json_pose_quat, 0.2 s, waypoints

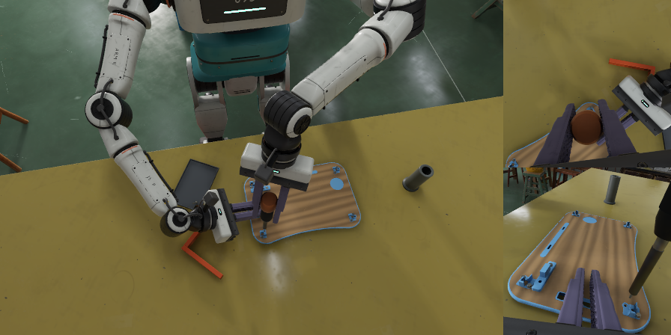R 531 -7 27, -15 88 -46, 98 18 1, 9. L 602 -25 206, 33 -15 -93, -42 -91 0, 34. Base. Camera 806 -93 871, -43 7 -90, 16 99 0
{"right": {"position": [0.531, -0.007, 0.027], "rotation": [0.398, -0.547, -0.655, -0.336], "gripper": 0.009}, "left": {"position": [0.602, -0.025, 0.206], "rotation": [0.041, 0.960, -0.211, 0.178], "gripper": 0.034}, "base": [0.000, 0.000, 0.000]}

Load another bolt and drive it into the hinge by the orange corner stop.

{"right": {"position": [0.531, -0.008, 0.023], "rotation": [0.395, -0.549, -0.657, -0.333], "gripper": 0.010}, "left": {"position": [0.602, -0.024, 0.205], "gripper": 0.025}}
